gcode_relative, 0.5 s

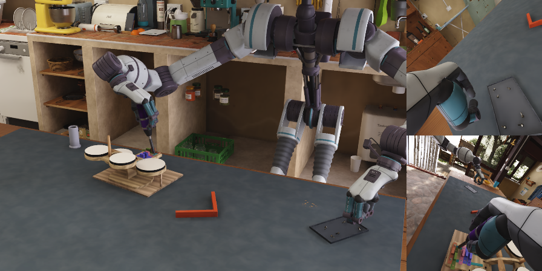R 642 -428 950, -8 18 -98, 28 95 15, 24, tips 23 37 153, 33 80 154, 10 83 153. L 781 362 830, 0 0 -100, -91 42 0, 0, tips 24 -44 134, 27 -72 136, 9 -54 93. Base. Camera 2017 472 1547, -84 -41 -37, -44 90 0

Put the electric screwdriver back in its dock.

T1 G91 G1 X0.0 Y-0.1 Z1.0 A0.0 B0.0 C0.0 S9.8
